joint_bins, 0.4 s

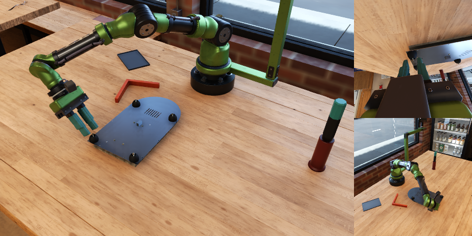R joints 16 65 -24 50 12 118 6, 512 -124 67, -5 63 -78, -100 -8 0, 24. Camera 968 527 720, -63 -45 -63, -58 81 0

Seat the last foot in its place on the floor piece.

128 127 128 128 127 129 128 76
